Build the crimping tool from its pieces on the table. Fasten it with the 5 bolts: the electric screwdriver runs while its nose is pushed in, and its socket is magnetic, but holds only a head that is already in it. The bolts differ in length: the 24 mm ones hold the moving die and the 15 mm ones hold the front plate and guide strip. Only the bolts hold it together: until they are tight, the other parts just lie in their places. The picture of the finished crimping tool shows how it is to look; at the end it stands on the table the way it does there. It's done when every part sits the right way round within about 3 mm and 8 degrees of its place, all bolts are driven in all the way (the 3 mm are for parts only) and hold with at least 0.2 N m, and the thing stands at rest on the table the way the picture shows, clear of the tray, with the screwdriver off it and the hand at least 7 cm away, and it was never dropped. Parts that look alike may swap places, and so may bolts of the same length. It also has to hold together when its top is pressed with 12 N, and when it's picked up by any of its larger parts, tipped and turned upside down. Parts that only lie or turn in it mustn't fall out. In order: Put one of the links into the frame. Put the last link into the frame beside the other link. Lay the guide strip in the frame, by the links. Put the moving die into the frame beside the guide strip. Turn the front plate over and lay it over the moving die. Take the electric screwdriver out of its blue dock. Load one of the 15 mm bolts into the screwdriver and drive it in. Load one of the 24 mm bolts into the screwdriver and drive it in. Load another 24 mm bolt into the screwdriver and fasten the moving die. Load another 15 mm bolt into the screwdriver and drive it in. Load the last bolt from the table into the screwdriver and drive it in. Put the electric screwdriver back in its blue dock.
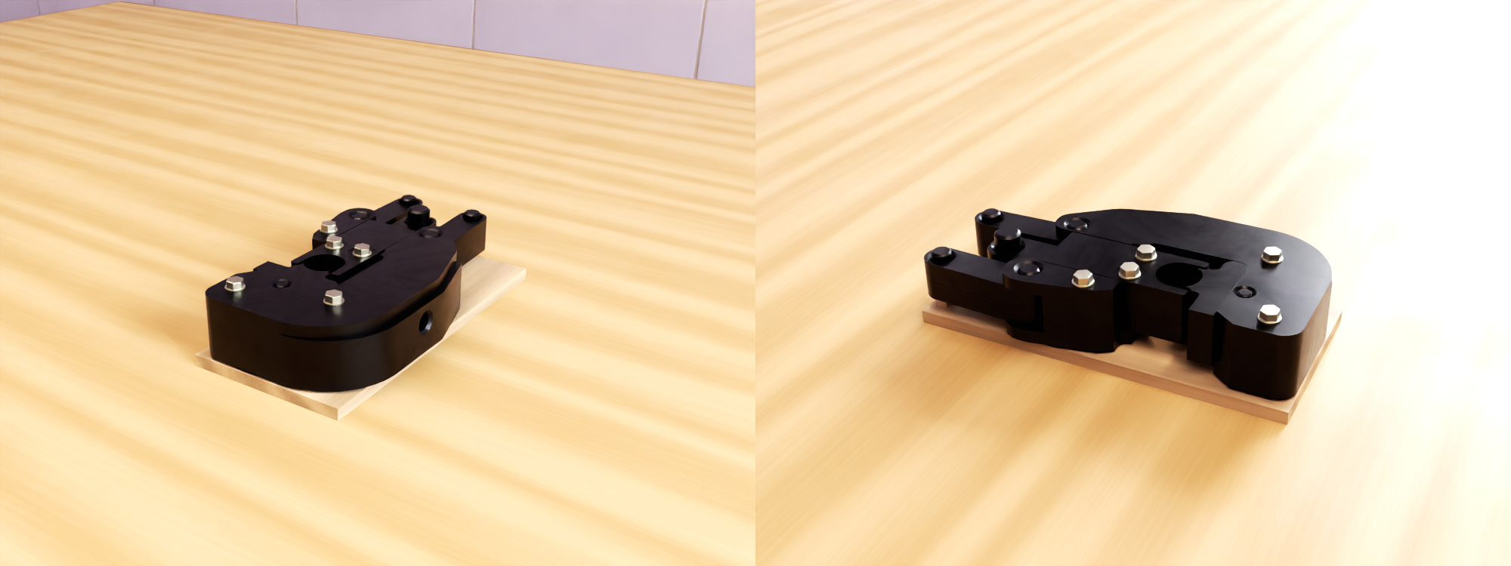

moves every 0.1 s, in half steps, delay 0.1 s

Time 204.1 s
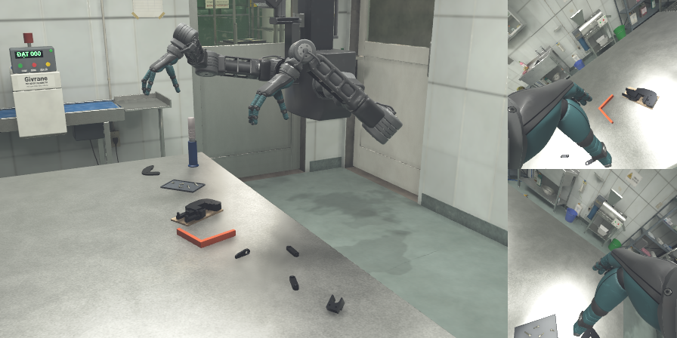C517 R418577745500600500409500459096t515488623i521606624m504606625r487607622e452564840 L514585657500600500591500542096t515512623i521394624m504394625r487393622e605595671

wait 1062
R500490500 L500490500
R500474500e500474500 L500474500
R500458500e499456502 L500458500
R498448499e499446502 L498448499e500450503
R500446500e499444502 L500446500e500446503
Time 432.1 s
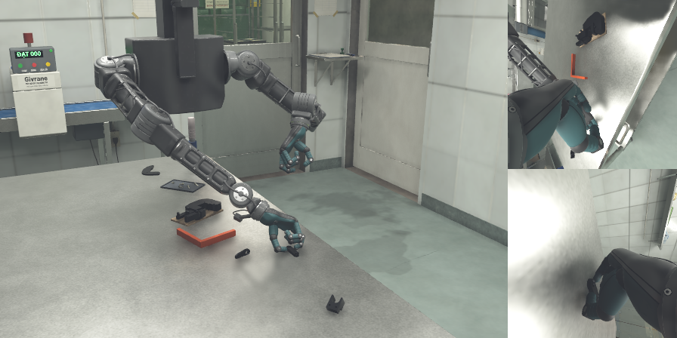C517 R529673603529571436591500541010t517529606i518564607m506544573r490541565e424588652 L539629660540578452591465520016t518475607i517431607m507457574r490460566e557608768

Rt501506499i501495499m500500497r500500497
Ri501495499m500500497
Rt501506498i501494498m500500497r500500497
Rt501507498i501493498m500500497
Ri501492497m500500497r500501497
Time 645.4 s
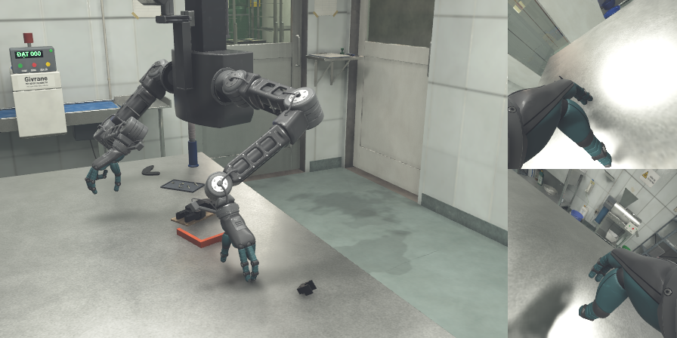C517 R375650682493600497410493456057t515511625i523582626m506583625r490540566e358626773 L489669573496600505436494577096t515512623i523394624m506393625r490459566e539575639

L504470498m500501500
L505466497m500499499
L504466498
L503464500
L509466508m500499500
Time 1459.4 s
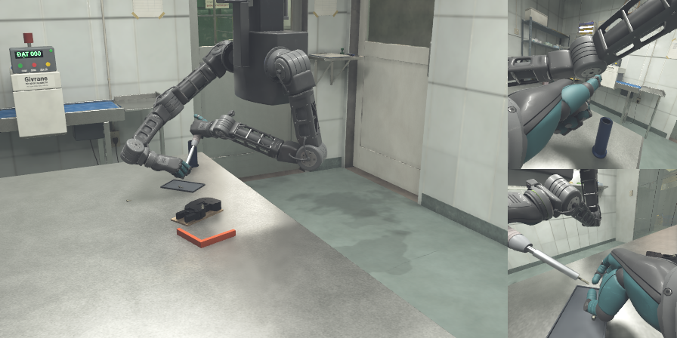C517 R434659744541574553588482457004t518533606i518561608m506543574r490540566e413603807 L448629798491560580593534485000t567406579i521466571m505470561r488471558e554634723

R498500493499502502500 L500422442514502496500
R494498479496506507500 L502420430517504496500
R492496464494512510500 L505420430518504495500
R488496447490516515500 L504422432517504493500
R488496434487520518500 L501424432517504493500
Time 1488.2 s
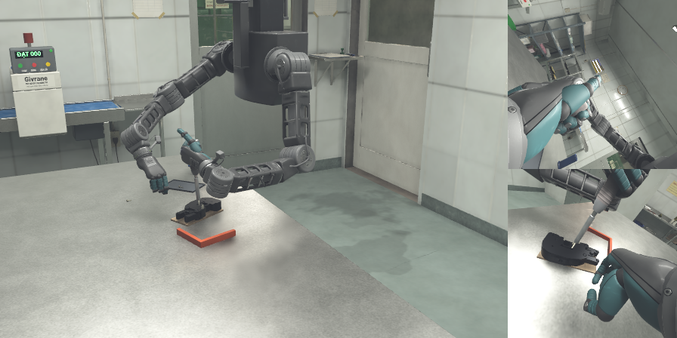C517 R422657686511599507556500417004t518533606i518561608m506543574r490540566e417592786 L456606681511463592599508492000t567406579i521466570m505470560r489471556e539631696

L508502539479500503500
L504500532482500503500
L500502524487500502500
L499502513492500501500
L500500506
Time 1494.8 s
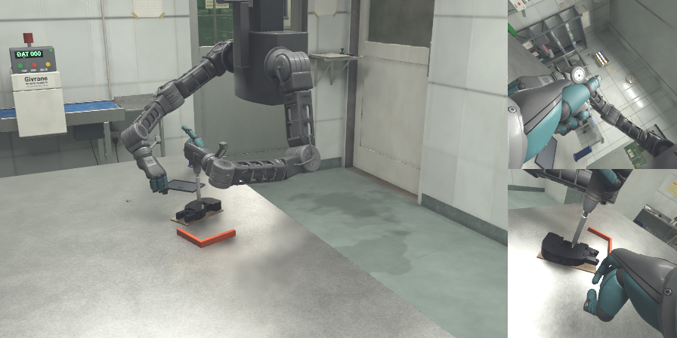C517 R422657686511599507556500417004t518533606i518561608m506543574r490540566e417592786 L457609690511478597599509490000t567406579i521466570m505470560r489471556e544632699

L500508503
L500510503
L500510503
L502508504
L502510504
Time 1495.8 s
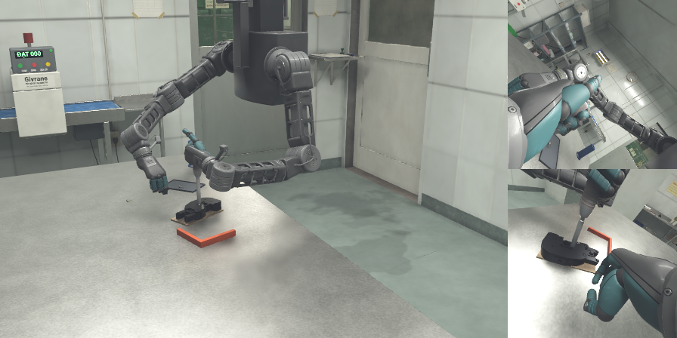C517 R422657686511599507556500417004t518533606i518561608m506543574r490540566e417592786 L457612691511480597599509490000t567406579i521466570m505470560r489471556e544632700

hold
hold
hold
hold
L502506501
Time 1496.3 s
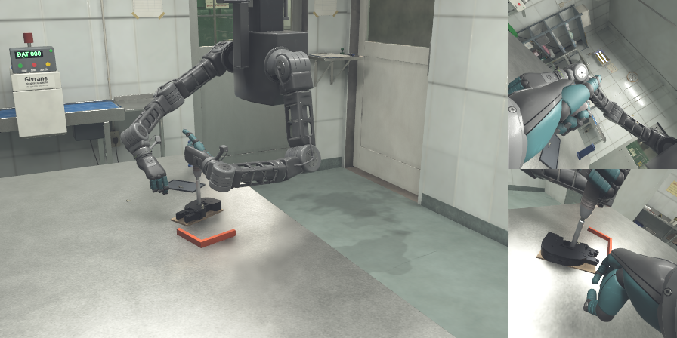C517 R422657686511599507556500417004t518533606i518561608m506543574r490540566e417592786 L457612691511480597599509490000t567406579i521466570m505470560r489471556e544632700

hold
hold
L499508502
hold
hold
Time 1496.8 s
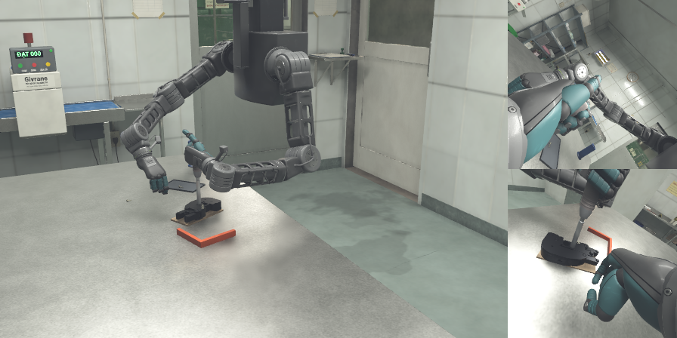C517 R422657686511599507556500417004t518533606i518561608m506543574r490540566e417592786 L457613691511480597599509490000t567406579i521466570m505470560r489471556e544632700

L502504501i500499495
L502506501
hold
hold
hold
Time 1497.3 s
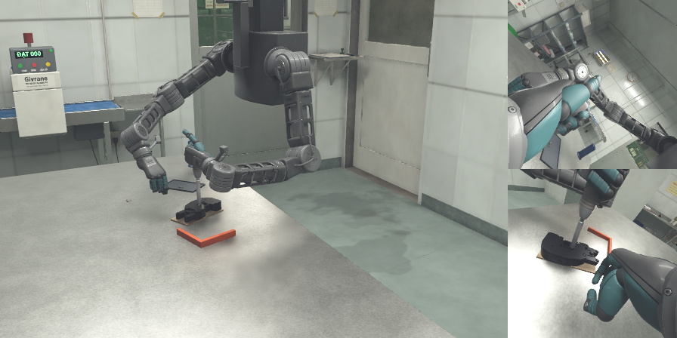C517 R422657686511599507556500417004t518533606i518561608m506543574r490540566e417592786 L457613691511480597599509490000t567406579i521466570m505470560r489471556e544632700

L500506500
L500508500
hold
hold
hold
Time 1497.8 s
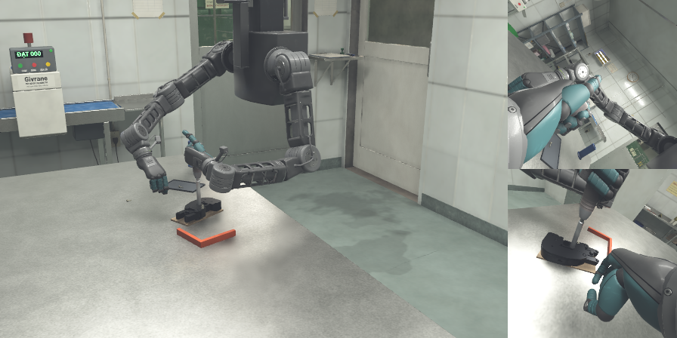C517 R422657686511599507556500417004t518533606i518561608m506543574r490540566e417592786 L457613691511480597599509490000t567406579i521466570m505470560r489471556e544632700

hold
L502506501
hold
hold
hold
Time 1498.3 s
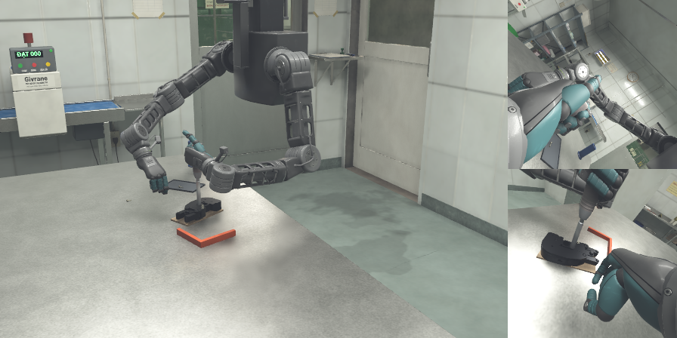C517 R422657686511599507556500417004t518533606i518561608m506543574r490540566e417592786 L457613691511480597599509490000t567406579i521466570m505470560r489471556e544632700

L502506501
hold
L500508503
hold
hold
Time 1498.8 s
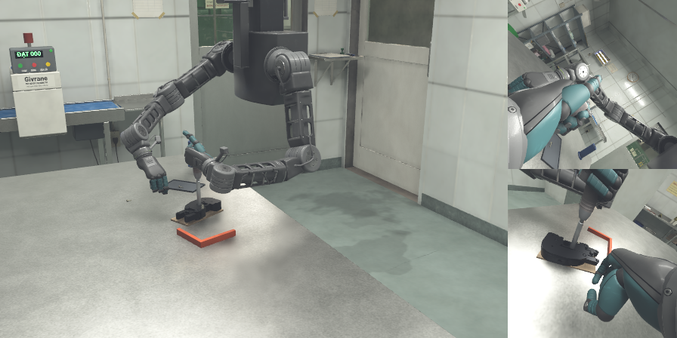C517 R422657686511599507556500417004t518533606i518561608m506543574r490540566e417592786 L457614691511480597599509491000t567406580i521466570m505470560r489471556e544632700

hold
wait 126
R502488507500496500500i500499500 L501500498
R501470514500488500500t500501500e482484508 L500494497
R502450523499478502500t500502499i500498499m500500499 L500490497
R503438530497468500500t500504498i500496498m500500497r500500497 L500484497e504496495
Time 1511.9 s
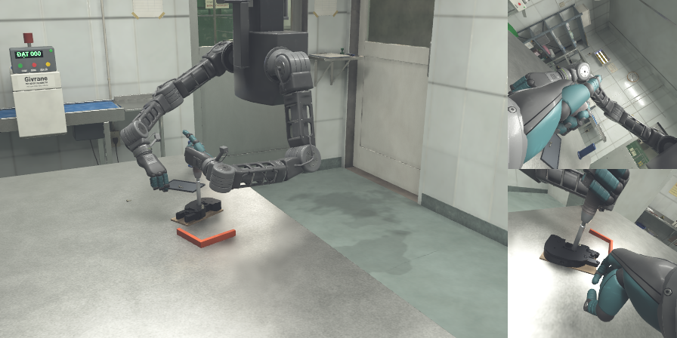C517 R422653688510599507561500421003t518534606i518560608m506543574r490540566e414589789 L457613691511480597599509490000t567406580i521466570m505470560r489471556e544632699

R507432535498464499500t500505498i501495498 L501468498503500500500
R508432536498464499500m500500497r500500497 L497458500503500500500
R507440535498464499500t500498502i500502502m500500502r500500502 L483460501504500495500
R504450532498464499500i499503502r500500503 L465470504508500488500
R506456529498464499500 L449486506512500484500
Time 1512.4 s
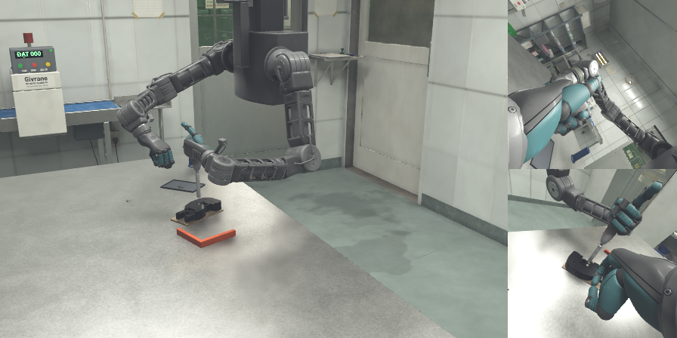C517 R424637696508599507582498442000t518538604i519556606m506543571r490540563e410584792 L456605691511477597599507490000t567406580i521466570m505470560r489471556e544631698

R508462531498462499500m500501502 L442504508513500482500
R508470531498462499500 L438512510513500479500
R508474531498464499500e494482498 L436512513514500478500
R509478529499464502500 L436510513514498478500
R508482531499464502500 L437508511511498478500
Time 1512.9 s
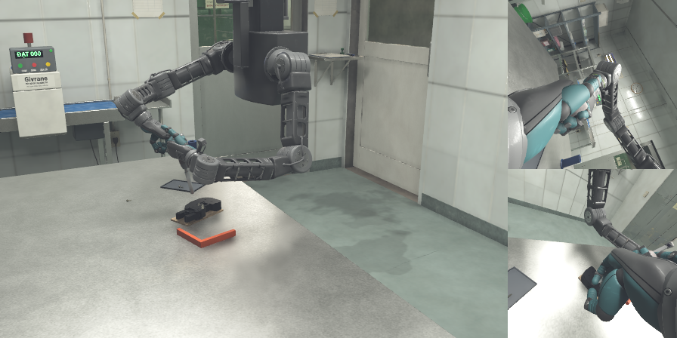C517 R426627705506600507596496474002t518535606i518559608m507544574r490540566e408580792 L440605693506463593599491490000t567406580i521466570m505470560r489471556e535631697

R509488532498464499500 L437508511511500478500
R508492533498464499500 L437512514511500478500
R508498533498464499500 L437514517511500478500
R508504531497464500500 L439512518511500478500
R508508531497464500500 L439512518510498477500
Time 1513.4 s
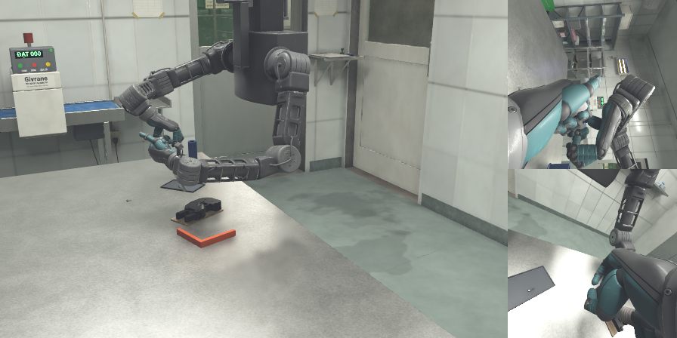C517 R428624713504600507600496508002t518535606i518559608m507544575r490540566e407579792 L422607697498451587595472487000t567406580i521466570m505470560r489471556e526630697

R508512531500464500500e496490502 L438512520511498475500
R509516532500464500500e492480503 L436514521510500477500e472488486
R508518533497464500500 L436516521508500475500e474484478
R508524533497464500500e493492508 L439516518508498475500
R509530532498464499500e493488505 L441516522508498475500
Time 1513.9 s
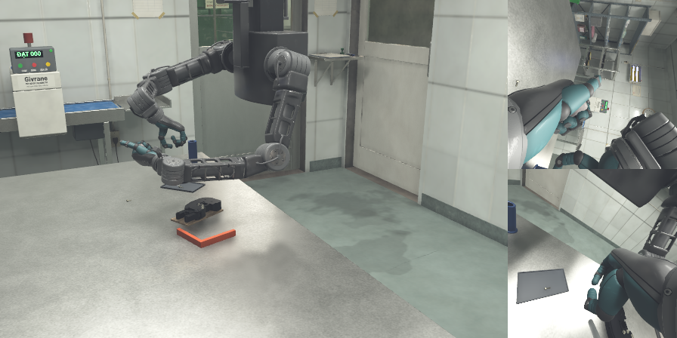C517 R430627722501600505591497542002t518535606i518559608m507544575r490540566e406577794 L404611702487445582587454483000t567406580i521466570m505470560r489471556e517628695

R508534533498464499500 L439516527507498474500e471486488
R508540533497464500500 L438518525507498474500e472480481
R508544531497464500500 L441522522507496474500
R505550531497464500500 L442526524507496474500
R507560535497464500500 L441530525504496474500
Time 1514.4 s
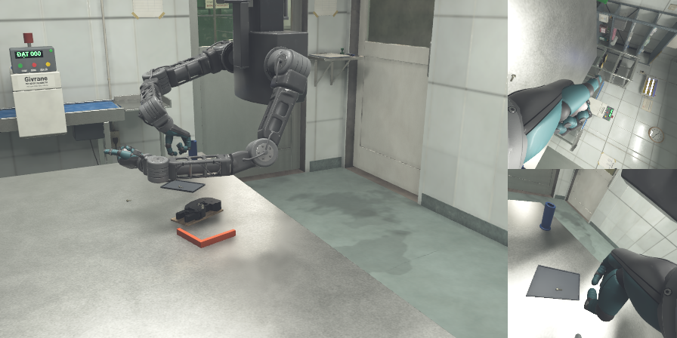C517 R432637731500600503571498570002t518535606i518559608m507544575r490540566e405578795 L387616709472443577575436480000t567406580i521466570m505470560r489471556e507624693

R508570536499464502500e503518505 L441532525504496474500
R509576532499466502500 L446528522504496477500
R509580529498468499500 L454522519503496479500
R509568524498474499500 L466516515502498483500
R507548517497480500500 L476510506501498487500
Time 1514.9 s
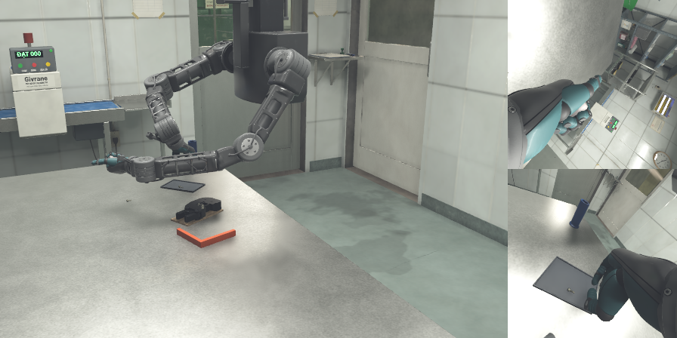C517 R434657740500600501545499590002t518535606i518559608m507544575r490540566e406584797 L372624715458447574560423478000t567406580i521466570m505470560r489471556e496619696

R503524508 L487504502
R500508503
R500500500500500500500
hold
R498500499
L498498499500500497500
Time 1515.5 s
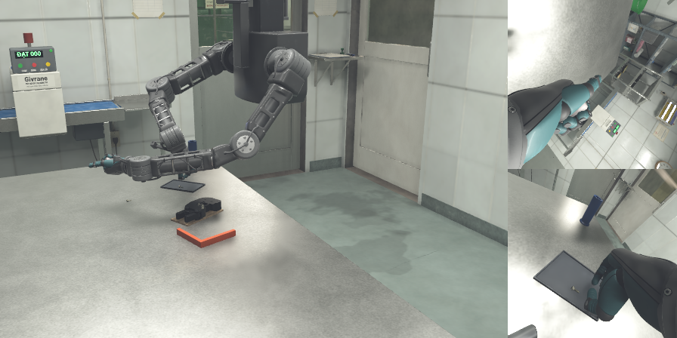C517 R435663742500600500536500593002t518535606i518559608m507544575r490540566e407587797 L369626716455449573556420479000t567406580i521466570m505470560r489471556e493618696

hold
hold
hold
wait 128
R495510503
R488520508
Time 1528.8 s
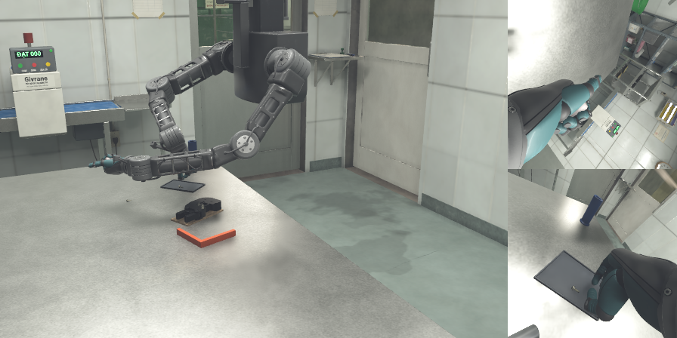C517 R435664743500600500536500593002t518535606i518559608m507544575r490540566e407587797 L369626716455449573556420479000t567406580i521466570m505470560r489471556e493617696

R483530507 L499500502
R485536502
R492534501e508508494
R497526500
R498514499
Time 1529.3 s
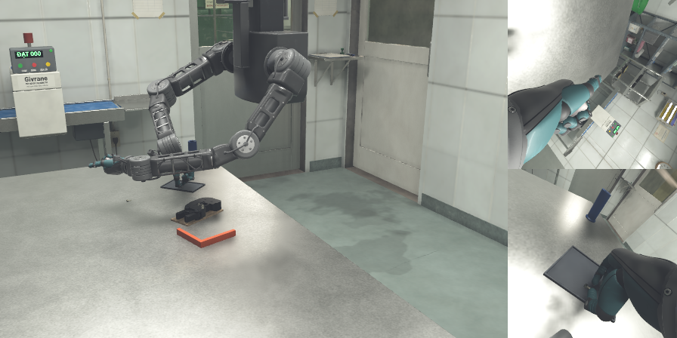C517 R432672744500600500536500593002t518535606i518559608m507544575r490540566e409589797 L369626716455449573556420479000t567406580i521466570m505470560r489471556e493617696

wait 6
R500502500
R500504500
R500506500
hold
hold
R500502503t499502501i500497500
Rt500501500i500498499m500500499
Rt500504499i501496498m500500497r500500497
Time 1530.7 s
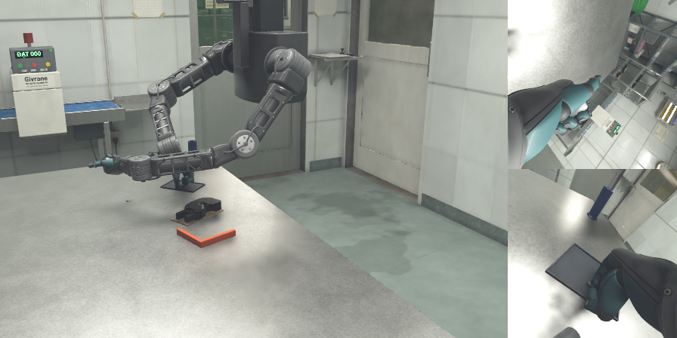C517 R432673743500600500536500593000t518536606i518559608m507544575r490540566e409590797 L369626716455449573556420479000t567406580i521466570m505470560r489471556e493617696

Rt501505498i501496498
Rm500500497r500500497
Ri500498499m500500497r500500497
Rt500503499i500497499m500500497
R498502499i500496499m500500497r500500497
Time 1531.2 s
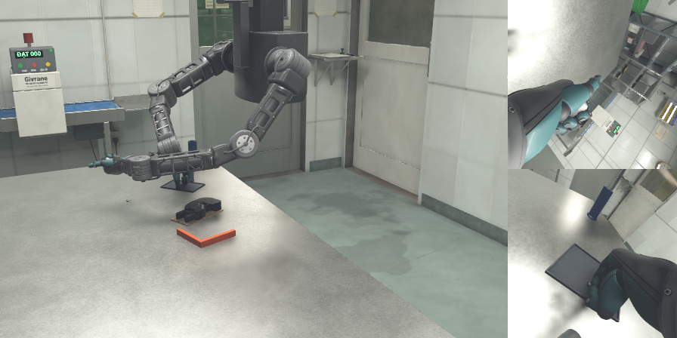C517 R432674744500600500536500593000t518540605i519555606m507544570r490540562e409590797 L369626716455449573556420479000t567406580i521466570m505470560r489471556e493617696

Rm500500497r500501497
R500502500m500500497
Rt501504498i501496498m500500497r500501498
Rm500500497r500501498
Rt500504498
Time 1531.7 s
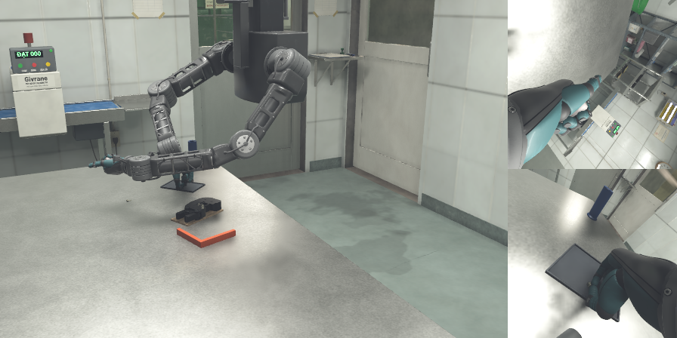C517 R432674744500600500536500593000t518540605i519554607m507544566r490541558e409590797 L369626716455449573556420479000t567406580i521466570m505470560r489471556e493617696

Rm500501498r500501499
Rr500501499
hold
hold
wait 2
Re534580535
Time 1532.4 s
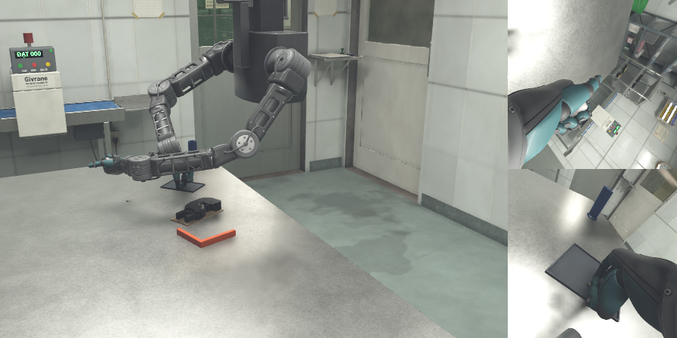C517 R432674744500600500536500593000t518540605i519554607m507545563r490543556e409590797 L369626716455449573556420479000t567406580i521466570m505470560r489471556e493617696

hold
hold
Rt500501500i500497499m500500501
Rm500499502r500500502
R500502500r500499502
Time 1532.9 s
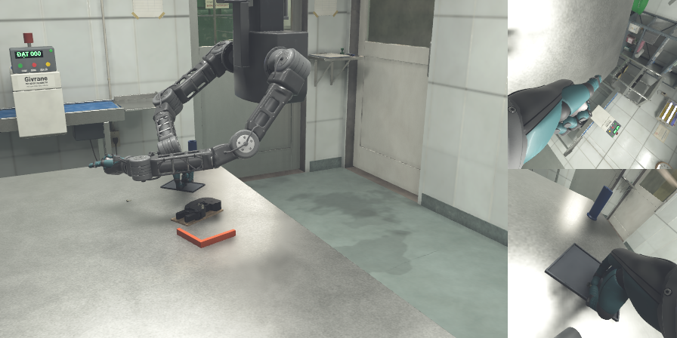C517 R432674744500600500536500593000t517540605i519554607m507545563r490543556e413600801 L369626716455449573556420479000t567406580i521466570m505470560r489471556e493617696

Rt501502500m500499502r500499502
hold
Rr500500501
R500492500m500500501
R499474502e482476500
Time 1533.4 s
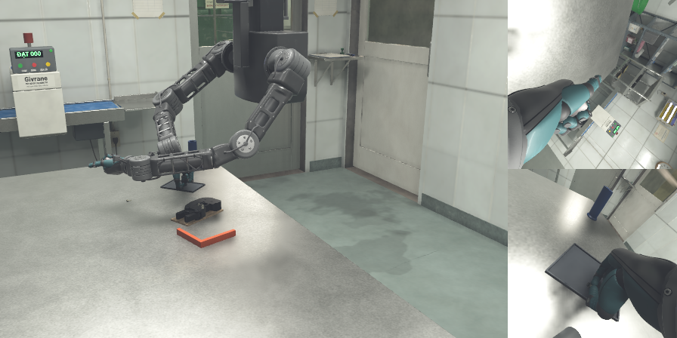C517 R432673744500600500536500593000t517540605i519554607m507544565r490542558e413600801 L369626716455449573556420479000t567406580i521466570m505470560r489471556e493617696

R496464502498494506500e471458496
R490468499492486515500t501503499i501496498e474452493
R491478498490480521500t500504499m500501499r500500499
R490486496489476522500t500504498i501495497m500501498e486470495
R490492496489474522500r500501498
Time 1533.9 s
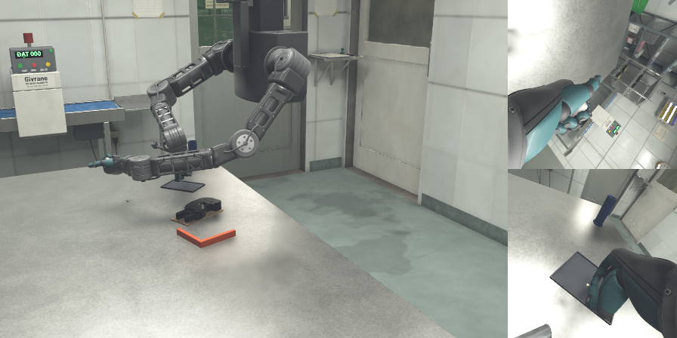C517 R429666743486599492522510597000t518540606i519554608m507545565r490542558e407589800 L369626716455449573556420479000t567406580i521466570m505470560r489471556e493617696

R490492496489474522500m500500498
R491492495487474521500
R492494493486474519500r500500499
R495496490484474521500
R499496489483472520500
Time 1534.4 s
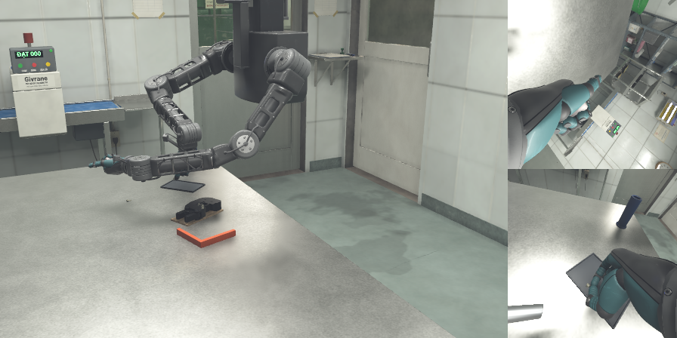C517 R427664741472593477497523597000t518540606i519554607m507545563r490543556e405586800 L369626716455449573556420479000t567406580i521466570m505470560r489471556e493617696

R502496489484472518500
R504496490484472515500
R508494491484472515500
R512494492483470514500e496496507
R516492490484470512500
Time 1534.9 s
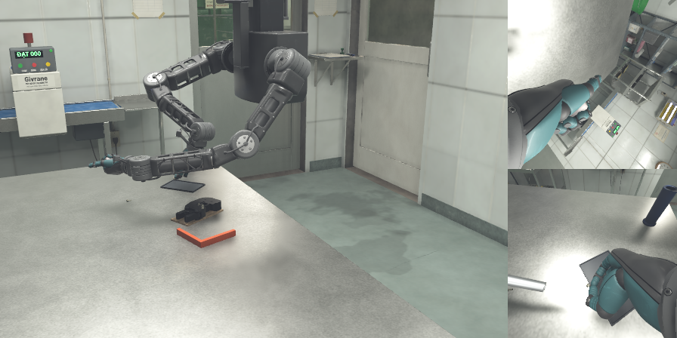C517 R428662737467583455467535588000t518540606i519554607m507544563r490543556e404582800 L369626716455449573556420479000t567406580i521466570m505470560r489471556e493617696

R518492492485472511500
R515492492485476508500
R510492495489482506500
R504496498495488503500
hold
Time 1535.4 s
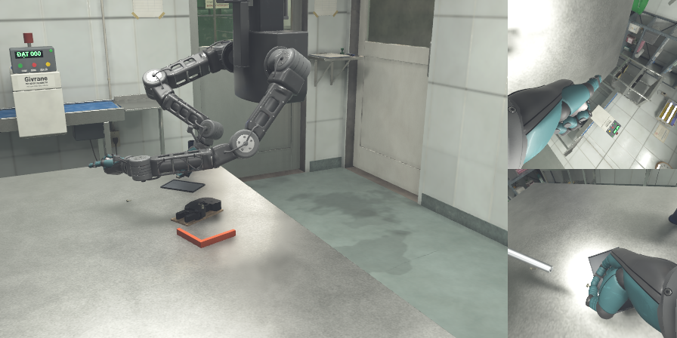C517 R432660735473574438445541573000t518540606i519554607m507544563r490543556e403580801 L369626716455449573556420479000t567406580i521466570m505470560r489471556e493617696

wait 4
Ri501494496
Rt501508496i502491494
Rt501510495i502490493
hold
hold
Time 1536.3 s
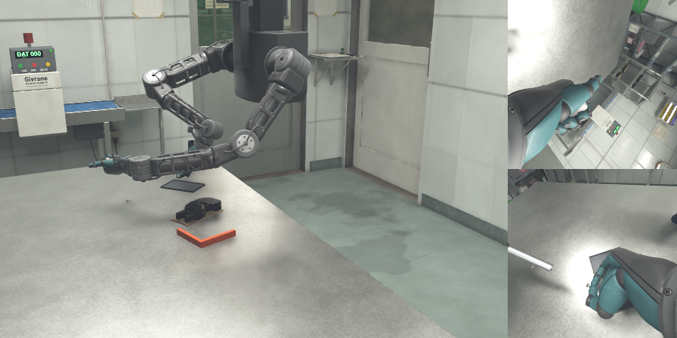C517 R432660735474574438445541572000t518541606i519554607m507544563r490543556e402579801 L369626716455449573556420479000t567406580i521466570m505470560r489471556e493617696

hold
hold
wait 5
Rt502509495
hold
hold
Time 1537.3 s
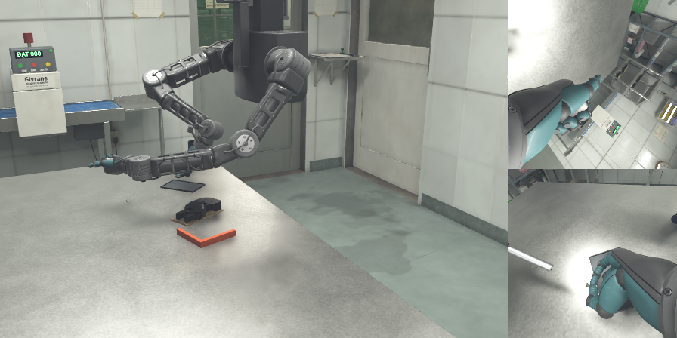C517 R432660735474574438445541572000t518541606i521554608m507544563r490543556e402579801 L369626716455449573556420479000t567406580i521466570m505470560r489471556e493617696

hold
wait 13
Rt502509495
Ri500489492
hold
hold
